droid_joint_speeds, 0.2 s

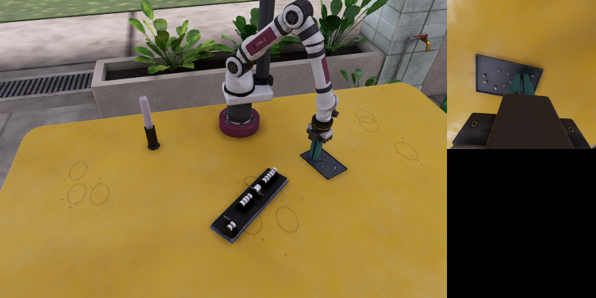R joints -41 38 119 -7 28 94, 262 227 22, -1 0 -100, -88 -48 0, 6. Camera 1053 -237 860, -73 11 -68, 18 98 -2

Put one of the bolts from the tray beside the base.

[0.27, -0.05, -0.17, -0.07, 0.25, 0.13, 0.94]
